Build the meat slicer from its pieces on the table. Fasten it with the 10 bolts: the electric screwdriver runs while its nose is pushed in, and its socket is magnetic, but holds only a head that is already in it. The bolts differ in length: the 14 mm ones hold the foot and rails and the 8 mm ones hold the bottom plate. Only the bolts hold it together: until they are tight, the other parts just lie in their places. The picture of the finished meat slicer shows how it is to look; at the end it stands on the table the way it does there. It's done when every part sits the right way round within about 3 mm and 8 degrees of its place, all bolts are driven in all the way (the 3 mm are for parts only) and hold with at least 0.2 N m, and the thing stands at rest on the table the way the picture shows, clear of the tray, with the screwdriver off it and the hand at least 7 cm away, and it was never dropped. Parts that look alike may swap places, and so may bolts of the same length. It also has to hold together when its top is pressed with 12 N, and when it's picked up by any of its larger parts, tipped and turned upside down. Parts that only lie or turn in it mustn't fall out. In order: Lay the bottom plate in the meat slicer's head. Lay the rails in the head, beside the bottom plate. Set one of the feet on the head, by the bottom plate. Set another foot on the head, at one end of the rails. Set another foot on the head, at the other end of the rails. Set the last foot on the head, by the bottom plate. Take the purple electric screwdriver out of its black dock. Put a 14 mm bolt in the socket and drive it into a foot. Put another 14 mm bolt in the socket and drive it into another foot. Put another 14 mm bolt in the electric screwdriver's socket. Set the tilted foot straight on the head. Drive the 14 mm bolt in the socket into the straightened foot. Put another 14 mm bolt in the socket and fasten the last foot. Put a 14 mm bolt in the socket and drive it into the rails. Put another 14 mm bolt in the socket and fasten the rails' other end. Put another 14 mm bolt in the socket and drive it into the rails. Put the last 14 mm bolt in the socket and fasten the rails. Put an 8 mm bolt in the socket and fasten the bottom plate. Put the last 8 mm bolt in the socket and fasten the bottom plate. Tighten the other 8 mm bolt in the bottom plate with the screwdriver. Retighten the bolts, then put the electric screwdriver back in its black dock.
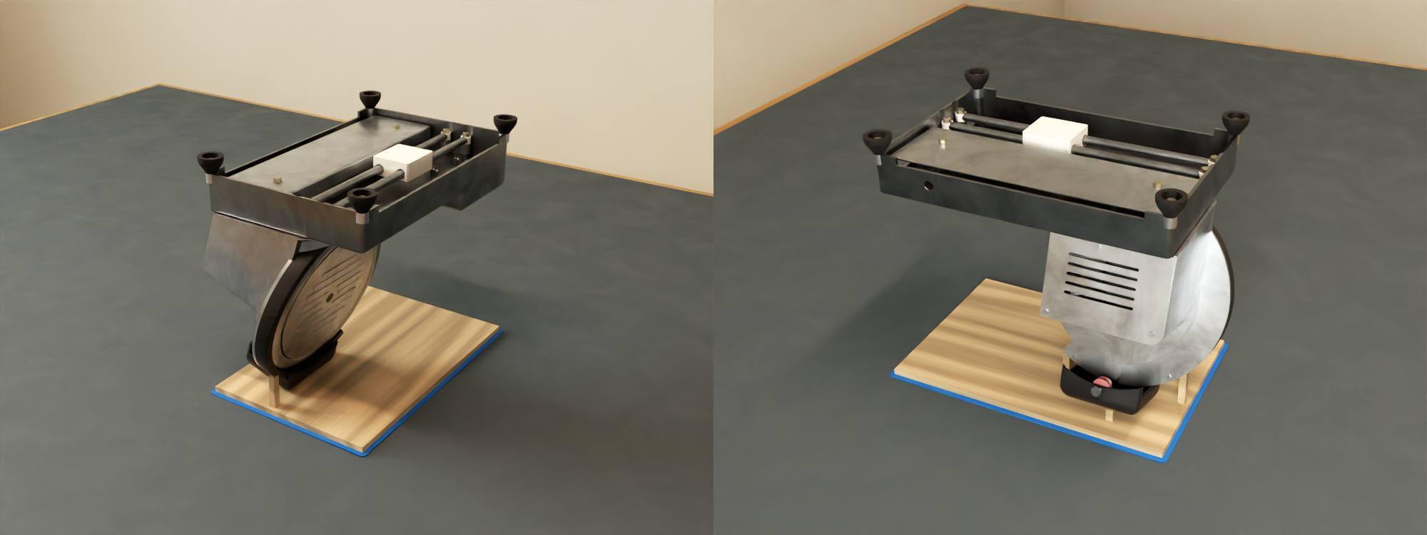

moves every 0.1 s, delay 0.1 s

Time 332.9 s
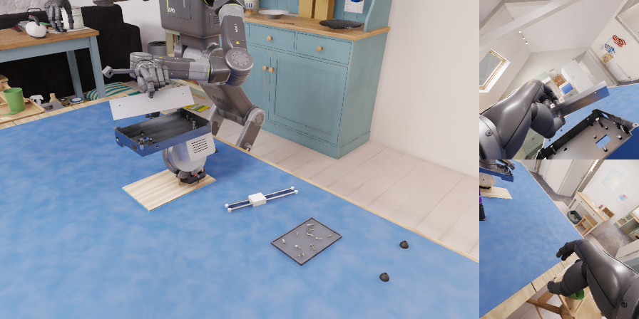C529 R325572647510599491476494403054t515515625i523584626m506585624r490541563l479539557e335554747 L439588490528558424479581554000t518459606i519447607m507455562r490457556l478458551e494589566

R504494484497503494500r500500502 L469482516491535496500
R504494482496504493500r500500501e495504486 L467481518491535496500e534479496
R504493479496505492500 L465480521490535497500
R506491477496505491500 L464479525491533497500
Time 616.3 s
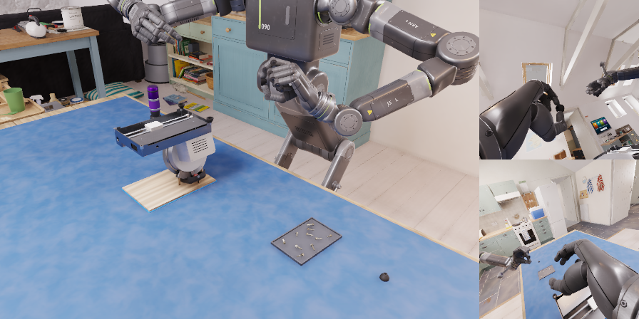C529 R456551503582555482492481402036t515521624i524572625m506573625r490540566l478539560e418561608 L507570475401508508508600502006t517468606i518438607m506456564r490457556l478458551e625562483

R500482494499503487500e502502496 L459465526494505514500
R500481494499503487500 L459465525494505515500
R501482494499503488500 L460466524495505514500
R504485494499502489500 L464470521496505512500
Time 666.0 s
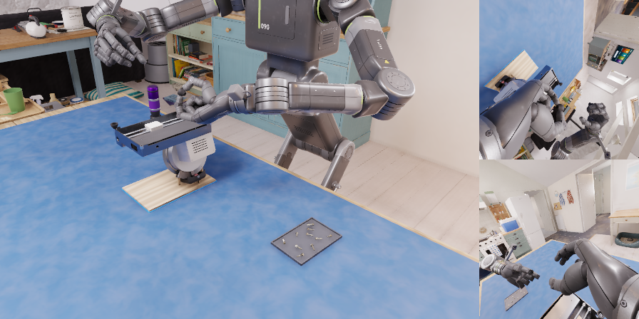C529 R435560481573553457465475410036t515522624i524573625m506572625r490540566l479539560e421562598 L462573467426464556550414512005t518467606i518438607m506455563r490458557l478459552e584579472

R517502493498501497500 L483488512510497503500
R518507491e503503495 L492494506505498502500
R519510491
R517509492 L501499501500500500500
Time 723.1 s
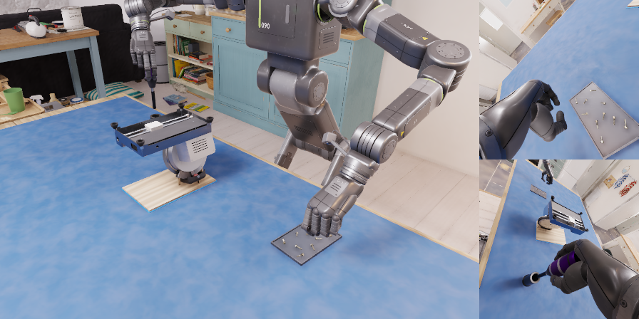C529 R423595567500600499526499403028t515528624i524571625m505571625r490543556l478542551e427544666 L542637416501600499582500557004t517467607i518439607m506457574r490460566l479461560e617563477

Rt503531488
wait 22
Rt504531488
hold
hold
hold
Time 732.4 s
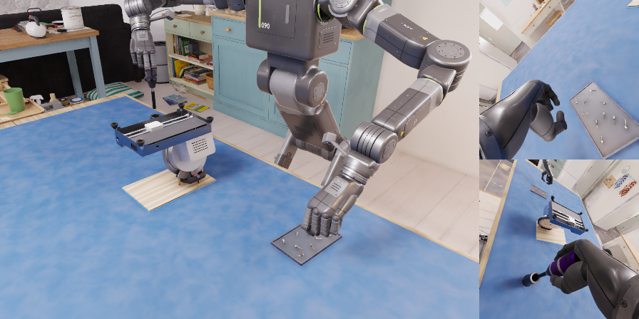C529 R423595567500600499526499403028t515527624i523571625m505571625r490543556l478542551e427544666 L542637416501600499582500557004t517467607i518439607m506457574r490460566l479461560e617563477

hold
Ri498484495
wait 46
Rt503530488
hold
hold
hold
hold
hold
hold
hold
hold
hold
hold
hold
hold
hold
hold
hold
hold
hold
hold
Rm501484493
hold
hold
Rm499484494
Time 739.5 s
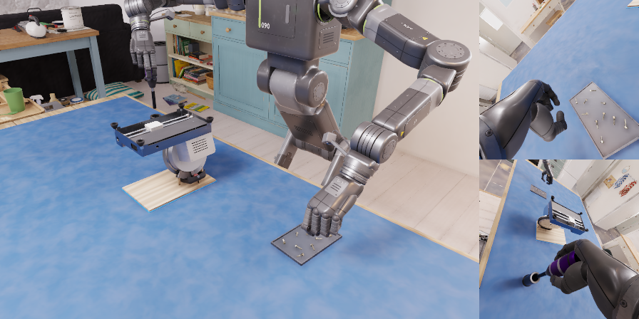C529 R423595567500600499526499403028t515527624i524571625m507571625r490543556l478542551e427544666 L542637416501600499582500557004t517467607i518439607m506457574r490460566l479461560e617563477

Rm499484494
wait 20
Ri498484495
hold
hold
hold
hold
hold
Rt504531489
hold
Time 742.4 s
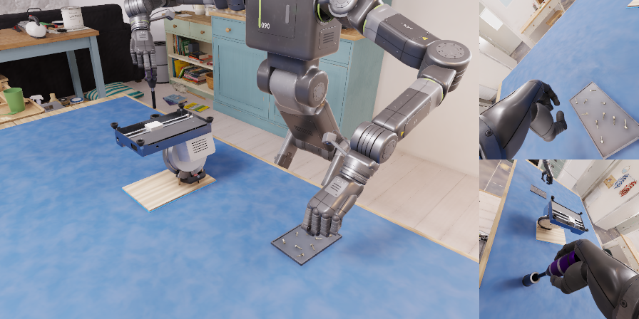C529 R423595567500600499526499403028t515527624i524571625m506571625r490543556l478542551e427544666 L542637416501600499582500557004t517467607i518439607m506457574r490460566l479461560e617563477

hold
Rt503531488
hold
hold
hold
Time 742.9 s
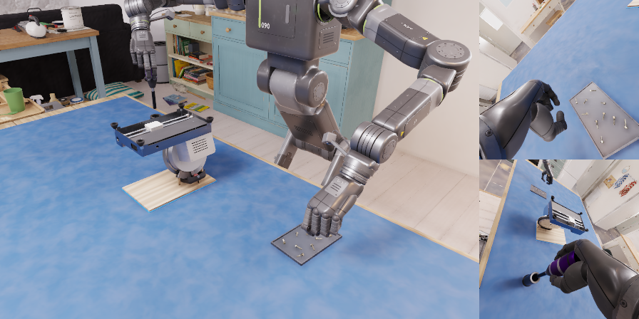C529 R423595567500600499526499403028t516527624i524571625m506571625r490543556l478542551e427544666 L542637416501600499582500557004t517467607i518439607m506457574r490460566l479461560e617563477

Rt502531488
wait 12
Rt501530488
hold
hold
hold
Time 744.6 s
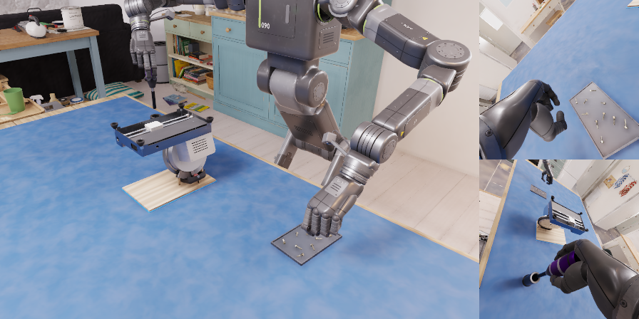C529 R423595567500600499526499403028t515527624i524571625m506571625r490543556l478542551e427544666 L542637416501600499582500557004t517467607i518439607m506457574r490460566l479461560e617563477

hold
Rt503531488
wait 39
Rt504531488
hold
Rt503531488
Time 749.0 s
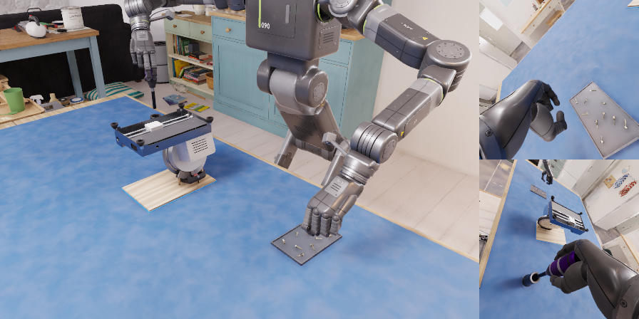C529 R423595567500600499526499403028t515527624i524571625m506571625r490543556l478542551e427544666 L542637416501600499582500557004t517467607i518439607m506457574r490460566l479461560e617563477

hold
hold
hold
hold
hold
hold
hold
hold
hold
Rt502531488
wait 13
Rt501531488
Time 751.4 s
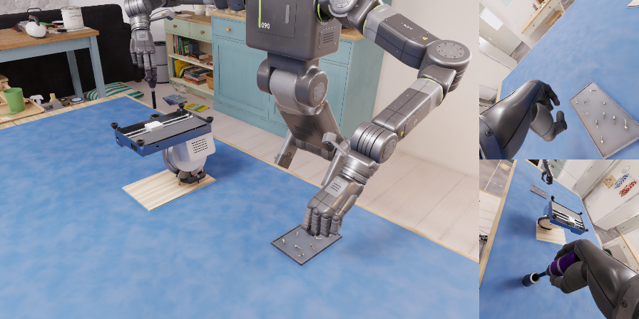C529 R423595567500600499526499403028t516527624i524571625m506571625r490543556l478542551e427544666 L542637416501600499582500557004t517467607i518439607m506457574r490460566l479461560e617563477

hold
hold
Rt503531488
Ri498484496
hold
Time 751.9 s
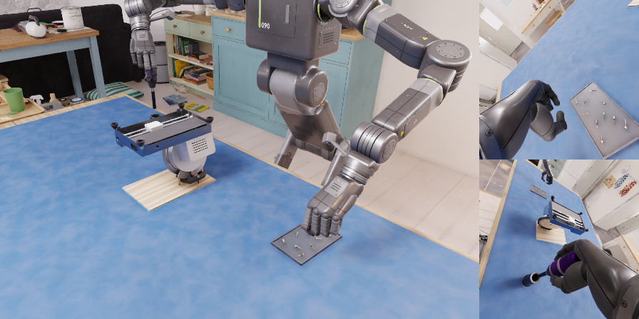C529 R423595567500600499526499403028t515527624i524571625m506571625r490543556l478542551e427544666 L542637416501600499582500557004t517467607i518439607m506457574r490460566l479461560e617563477

hold
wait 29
L499498501
L498497501500501500500
Rt504531488 L494496504500505500500
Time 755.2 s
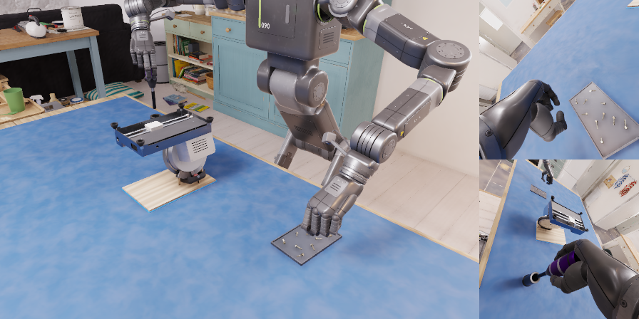C529 R423595567500600499526499403028t515527624i524571625m506571625r490543556l478542551e427544666 L542637416501600499582500557004t517467607i518439607m506457574r490460566l479461560e617563477

L487498509500510501500
Rt503531488 L479502515500517501500
L471507519500524502500
Rm500485495 L468511521499526502500
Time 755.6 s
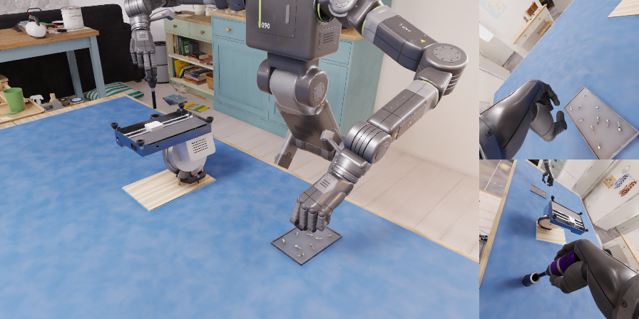C529 R423595567500600499526499403028t516527624i524571625m506571625r490543556l478542551e427544666 L536637420500600499591501542004t517467607i518439607m506457574r490460566l479461560e615565477

L469515520499524502500
L477516516500519501500
L485516510500513501500
L493513505500507500500
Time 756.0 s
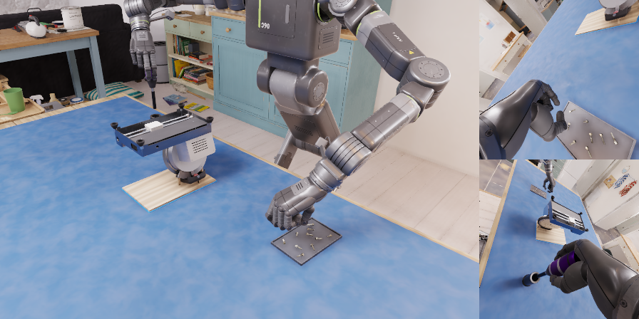C529 R423595567500600499526499403029t516527624i524571625m506571625r490543556l478542551e427544666 L525643427497600499599503513004t517467607i518439607m506457574r490460566l479461560e606573476

L498509502
L500504501
hold
Rt502531488
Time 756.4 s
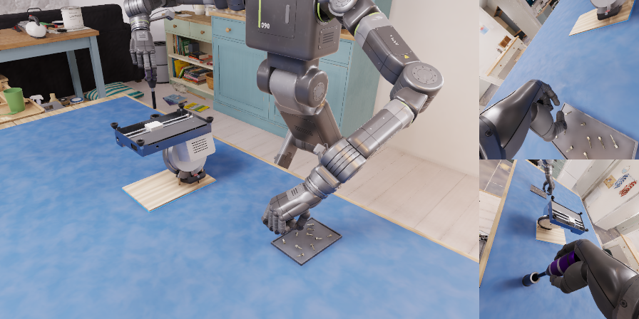C529 R423595567500600499526499403029t516527624i524571625m506571625r490543556l478542551e427544666 L524646428497600499600503509004t517467607i518439607m506457574r490460566l479461560e603576477

hold
R500498500
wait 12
Rt501531488
hold
Rt502531488
